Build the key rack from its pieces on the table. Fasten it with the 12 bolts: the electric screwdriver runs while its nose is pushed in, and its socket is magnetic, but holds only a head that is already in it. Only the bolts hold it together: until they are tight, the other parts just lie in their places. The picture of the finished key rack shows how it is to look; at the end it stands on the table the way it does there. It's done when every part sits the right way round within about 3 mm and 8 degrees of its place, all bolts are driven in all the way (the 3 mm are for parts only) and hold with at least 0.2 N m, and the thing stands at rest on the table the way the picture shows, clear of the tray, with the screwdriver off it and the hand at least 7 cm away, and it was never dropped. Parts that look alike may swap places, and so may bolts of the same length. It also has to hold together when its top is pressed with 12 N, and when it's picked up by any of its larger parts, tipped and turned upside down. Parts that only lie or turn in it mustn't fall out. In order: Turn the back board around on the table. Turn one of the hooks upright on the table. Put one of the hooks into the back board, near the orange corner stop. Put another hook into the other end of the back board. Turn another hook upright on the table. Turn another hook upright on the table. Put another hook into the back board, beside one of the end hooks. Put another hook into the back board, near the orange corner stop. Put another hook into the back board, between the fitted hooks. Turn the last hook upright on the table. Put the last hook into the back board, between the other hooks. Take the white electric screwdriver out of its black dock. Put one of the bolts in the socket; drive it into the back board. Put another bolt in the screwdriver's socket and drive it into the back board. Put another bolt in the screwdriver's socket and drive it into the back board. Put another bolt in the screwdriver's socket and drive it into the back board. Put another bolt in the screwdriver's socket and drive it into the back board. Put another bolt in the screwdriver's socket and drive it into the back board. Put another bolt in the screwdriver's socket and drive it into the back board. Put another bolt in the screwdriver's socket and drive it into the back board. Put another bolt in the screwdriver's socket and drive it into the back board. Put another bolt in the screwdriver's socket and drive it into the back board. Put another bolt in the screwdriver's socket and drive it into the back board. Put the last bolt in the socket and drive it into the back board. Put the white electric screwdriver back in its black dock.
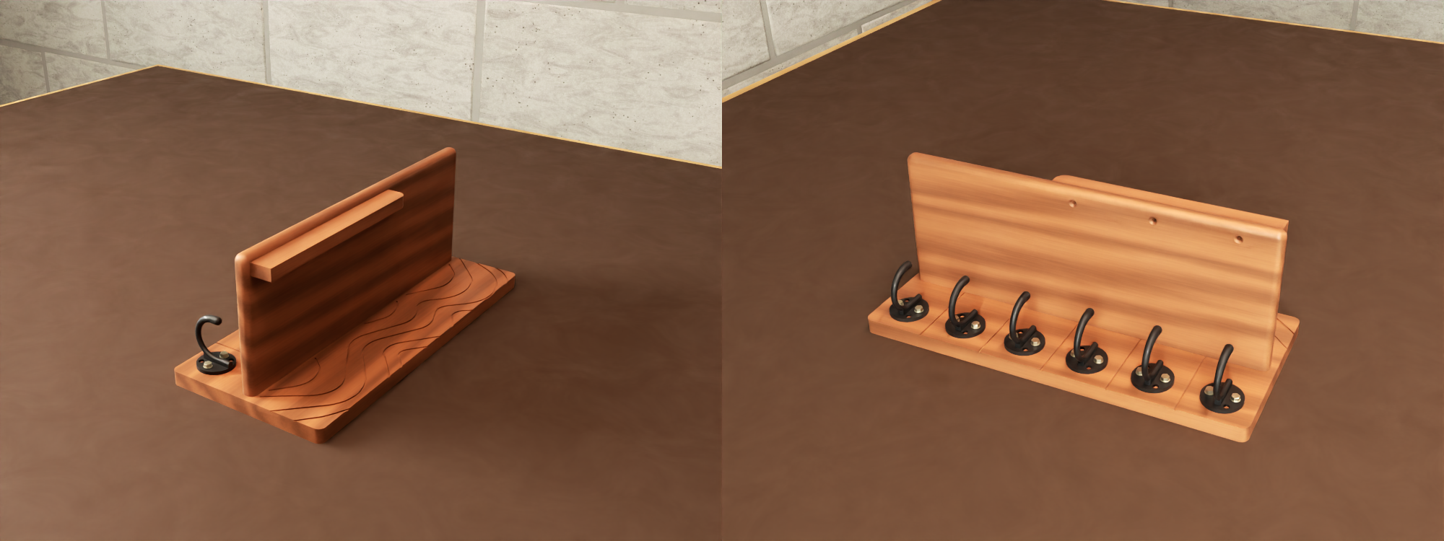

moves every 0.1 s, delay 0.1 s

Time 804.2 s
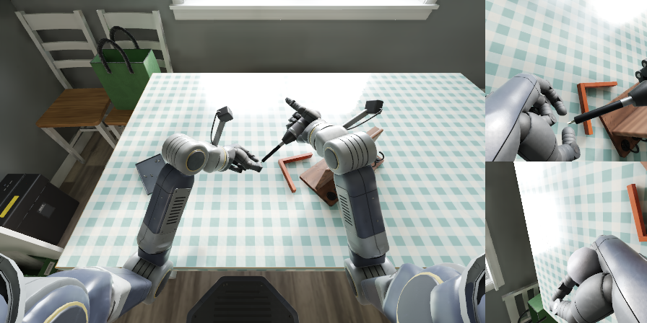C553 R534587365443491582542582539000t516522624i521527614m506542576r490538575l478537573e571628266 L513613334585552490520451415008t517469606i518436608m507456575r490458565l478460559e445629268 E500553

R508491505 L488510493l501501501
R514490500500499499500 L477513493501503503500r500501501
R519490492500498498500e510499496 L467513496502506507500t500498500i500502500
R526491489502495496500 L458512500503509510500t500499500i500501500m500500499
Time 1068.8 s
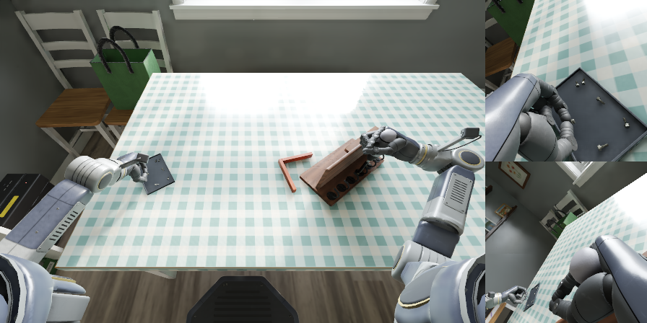C553 R583603344402505480480498598000t516521624i521527614m507541575r490538574l478537573e594617268 L418644345516598507532502405000t518462606i520449608m506455566r490459559l478459553e386601245 E500553

R500474494499501500500 L525484494497499492500
R500476490497503500500 L535484494496499490500
R497480488494507499500 L541486493495498488500e503503518
R485480496489513499500 L543487494495498487500
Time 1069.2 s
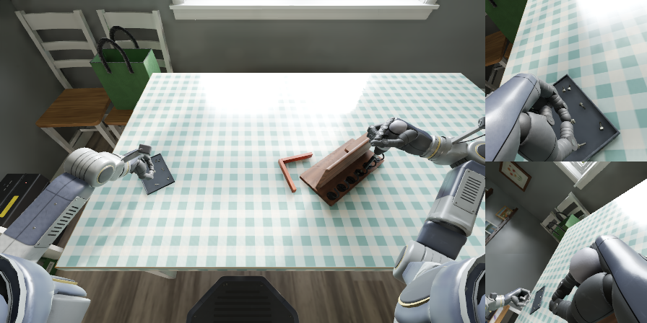C553 R583593342402505482482500598000t516521624i521527614m507541575r490538574l478537573e594616267 L428637343526597503533494406000t518462606i520449608m506455566r490459559l478459553e386601249 E500553

R472479505485517500500 L542488494496498487500
R466481512484519501500 L541490492496499487500e508508516
R467484515484519502500e488509491 L541491491495499486500
R469486516485519503500 L543491491495498486500
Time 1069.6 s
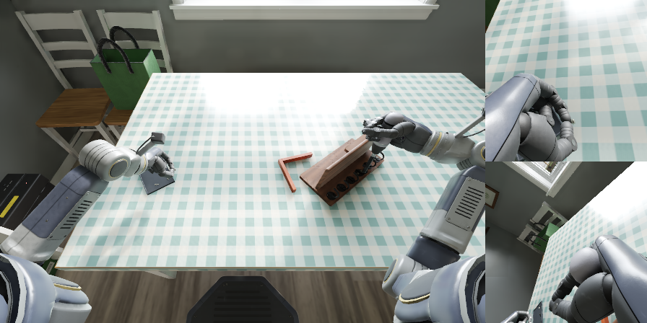C553 R573585345400503504505521598000t516521624i521527614m507541575r490538574l478537573e588622261 L448631340544590498534481408000t518462606i520449608m506455566r490459559l478459553e389604256 E500553

R472488515485519504500 L545490491496498487500
R474491515486518505500 L545490492496499487500e514510517
R474492514486518506500 L545490493496498487500
R475494513487517507500 L545491493496498487500
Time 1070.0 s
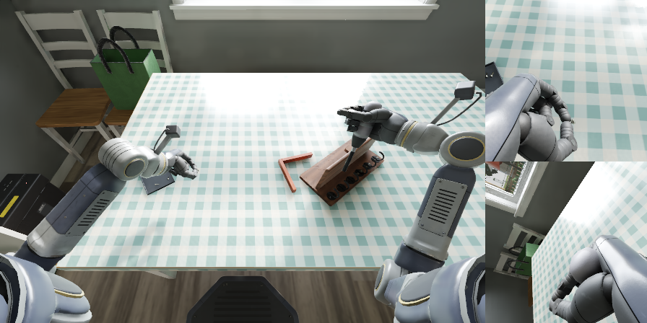C553 R561580353405501531529543586000t516521624i521527614m507541575r490538574l478537573e584624260 L468627337561579493531468410000t518462606i520449608m506455566r490459559l478459553e395609263 E500553

R477496512488517507500 L545491494496498487500e518510517
R478498511488517508500 L544491495496499487500
R477499510489516508500 L543491495497499487500
R476502509490515508500 L543490495497498487500e520508514
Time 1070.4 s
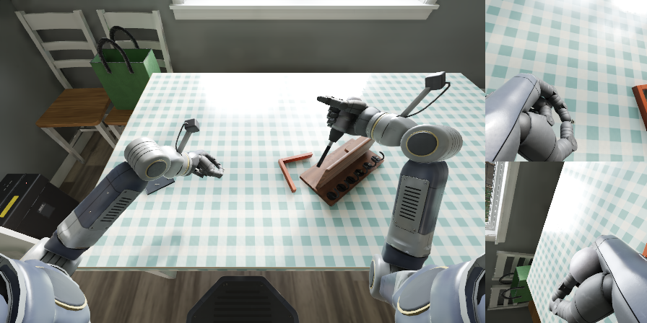C553 R551579360416498555542561567000t516521624i521527614m507541575r490538574l478537573e582624264 L488623334575565490526457414000t518462606i520449608m506455566r490459559l478459553e403613270 E500553

R474504508491514508500 L542487495497498488500
R472504509493512508500 L537486498498499491500
R471505512494510507500e492495518 L530488501499499493500
R473506513496507504500 L519490504
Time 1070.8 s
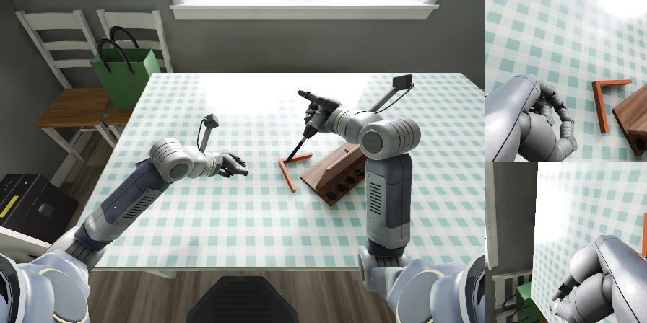C553 R542580364428496569546573551000t516521624i521527614m507541575r490538574l478537573e577624271 L505618333585552489520449416000t518462606i520449608m506455566r490459559l478459553e411616277 E500553

R477506510497504502500 L510492504
R484507501 L504495502
R490507494
R495503493
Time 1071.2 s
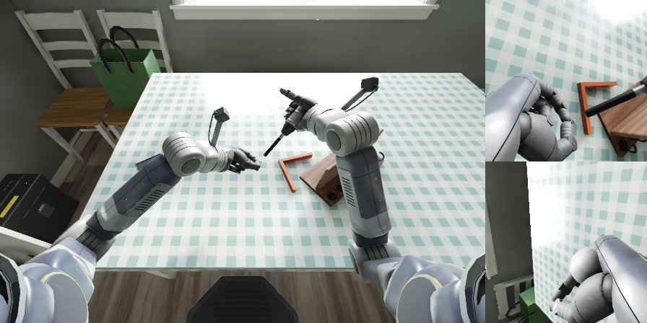C553 R531584369435496576545578543000t516521624i521527614m507541575r490538574l478537573e574623274 L513614334587548489519448417000t518462606i520449608m506455566r490459559l478459553e414614282 E500553

hold
L499499499
hold
R500499499499500500500 L500499499
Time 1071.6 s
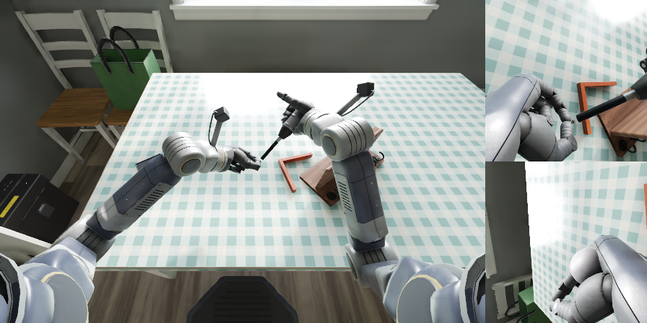C553 R529585368435496576545578543000t516521624i521527614m507541575r490538574l478537573e573624273 L512614334587548489519448417000t518462606i520449608m506455566r490459559l478459553e414614282 E500553

hold
R500499499
hold
R500499499499500500500
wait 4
Rt508527492
Lt501498499
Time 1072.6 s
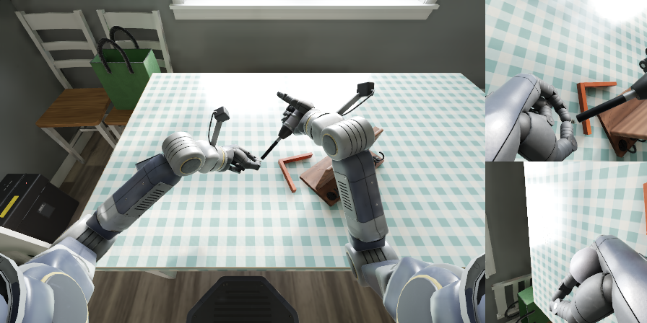C553 R529585368435496576545578543000t516521624i521527614m507541575r490538574l478537573e573624273 L512614334587548489519448417000t518462606i520449608m506455566r490459559l478459553e414614282 E500553

hold
hold
hold
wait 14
R500500499499501499500
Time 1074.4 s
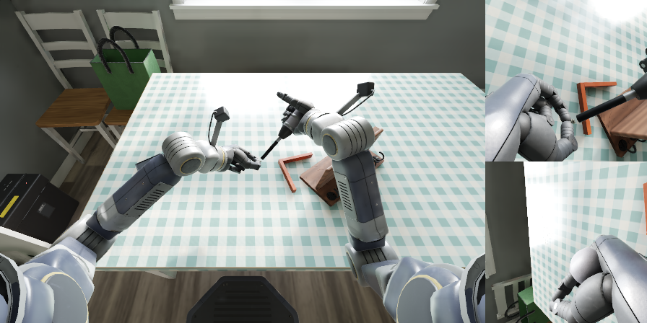C553 R529585368435496576545578543000t516521624i521527614m507541575r490538574l478537573e573624273 L512614334587548489519448417000t518462606i520449608m506455566r490459559l478459553e414614282 E500553

R499502498498502498500
R499503498497502498500
R499501498i503486488
R499500498
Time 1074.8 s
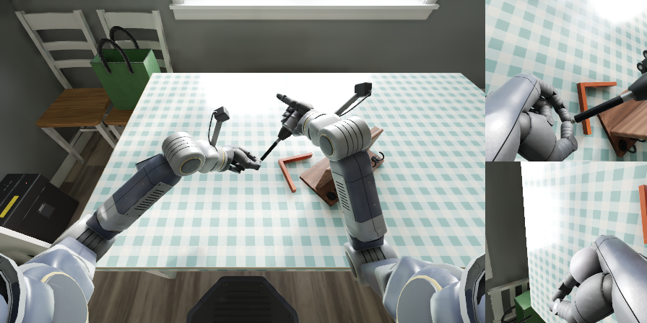C553 R529586368437499577548578540000t516521624i521527614m507541575r490538574l478537573e573624274 L512614334587548489519448417000t518462606i520449608m506455566r490459559l478459553e414614282 E500553

hold
R499499498i504485486 Li500502498
R499499499
hold
Ri503486487
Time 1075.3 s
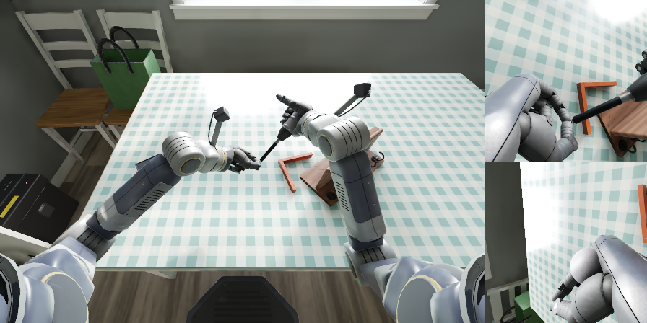C553 R529586368437499577547578540000t515522624i521527614m507541575r490538574l478537573e572624274 L512614334587548489519448417000t518462606i520449608m506455566r490459559l478459553e414614282 E500553

R499498498
R500498497
R500499497
R500501498
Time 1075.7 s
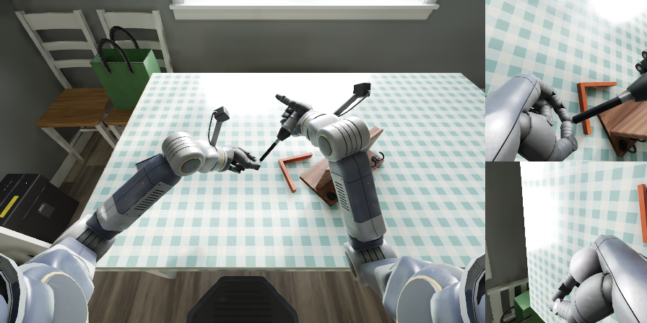C553 R529586368437499577548578540000t515522624i521527614m507541575r490538574l478537573e572624274 L512614334587548489519448417000t518462606i520449608m506455566r490459559l478459553e414614282 E500553

hold
R499500500
hold
R499499499
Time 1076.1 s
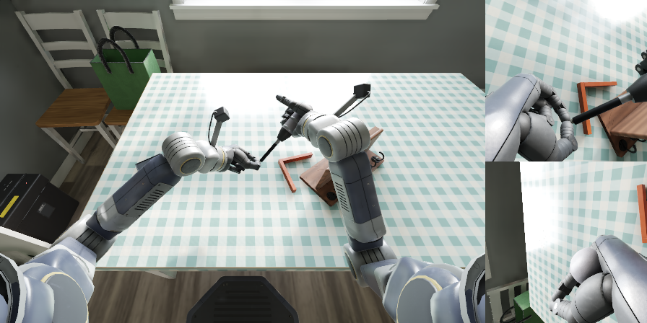C553 R529587368437499577547578540000t515522624i521527614m507541575r490538574l478537573e572624274 L512614334587548489519448417000t518462606i519449608m506455566r490459559l478459553e414614282 E500553

R500498498
hold
R501499498
R500499498t509526492
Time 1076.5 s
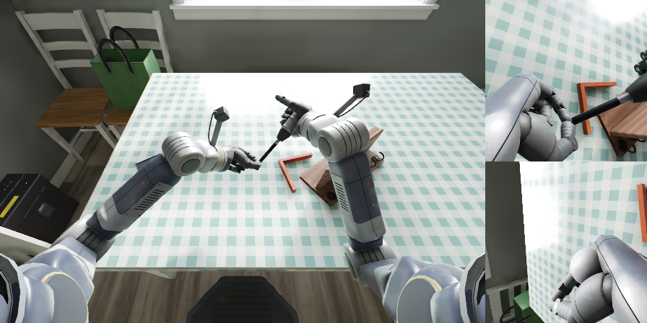C553 R529587367436499577547578540000t515522624i521527614m507541575r490538574l478537573e572624274 L512614334587548489519448417000t518462606i520449608m506455566r490459559l478459553e414614282 E500553

R499499498
hold
hold
R501499499i503486487
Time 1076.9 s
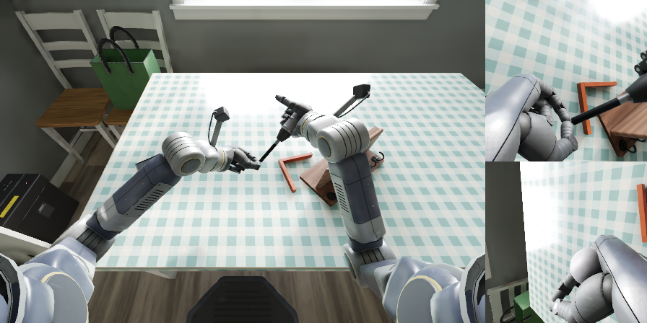C553 R529587367437499577548578540000t515521624i521527614m507541575r490538574l478537573e572625274 L512614334587548489519448417000t518462606i519449608m506455566r490459559l478459553e414614282 E500553

R502498499
R503497500
R502496500
hold
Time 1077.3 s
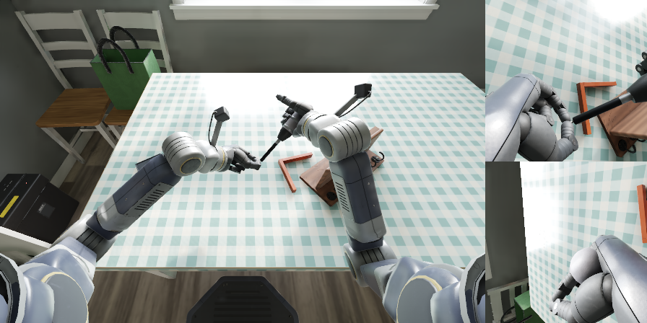C553 R529586368437499577547578540000t515521624i521527614m507541575r490538574l478537573e572624274 L513614334587548489519448417000t519462606i520449608m506455566r490459559l478459553e414614282 E500553

hold
R500499499 Lt500497498
hold
hold
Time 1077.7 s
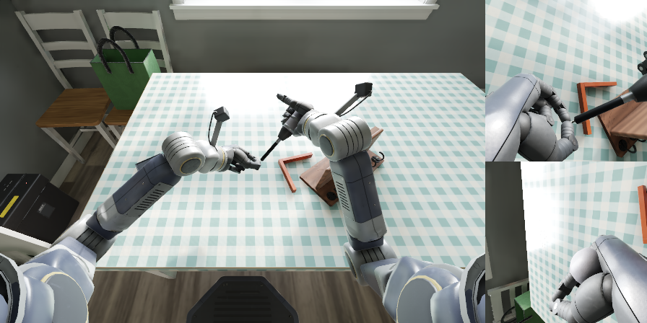C553 R529586368437499577548578540000t515521624i521527614m507541575r490538574l478537573e572624274 L512614334587548489519448417000t519462606i520449608m506455566r490459559l478459553e414614282 E500553

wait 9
Lt499497499
hold
hold
Li500502499
hold
hold
hold
hold
hold
hold
Lt501497498
hold
hold
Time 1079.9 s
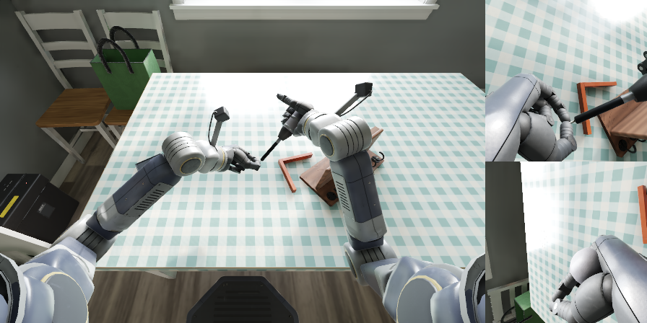C553 R529586368437499577548578540000t515521624i521527614m507541575r490538574l478537573e572624274 L512614334587548489519448417000t517462606i519449608m507455566r490459559l478459553e414614282 E500553

hold
hold
Ri503486487
hold
hold
Rt509527492
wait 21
Li500502500
hold
hold
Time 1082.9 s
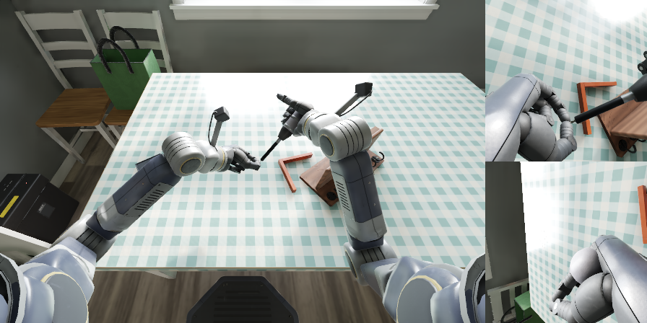C553 R529586368437499577548578540000t515521624i521527614m507541575r490538574l478537573e572624274 L512614334587548489519448417000t518461606i519449608m507455566r490459559l478459553e414614282 E500553

hold
Lt501496498i501503498
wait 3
Lt500496498
hold
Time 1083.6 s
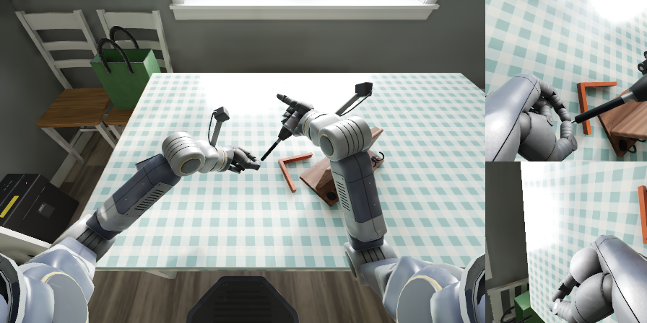C553 R529586368437499577548578540000t515521624i521527614m507541575r490538574l478537573e573624274 L512614334587548489519448417000t518461606i520449608m507455566r490459559l478459553e414614282 E500553

hold
hold
hold
hold
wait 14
